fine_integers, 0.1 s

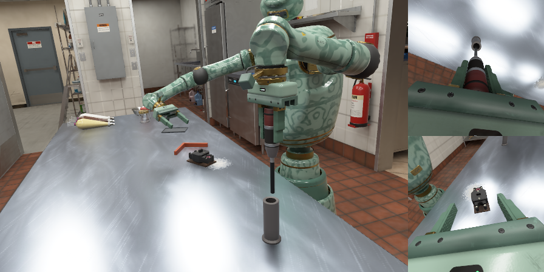R 543 -135 159, -42 81 -42, 88 47 0, 84. L 475 578 276, 1 0 -100, 22 -98 0, 34. Base. Camera 804 1164 480, -27 -92 -28, -95 30 -8
54327,-13532,15908,-10685,-17722,-6887,8422,47499,57837,27560,31187,3507,140,3353,0,0,0

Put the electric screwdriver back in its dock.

54329,-13522,15927,-10690,-17722,-6879,8422,47764,57785,26597,31189,3507,267,2357,0,0,0
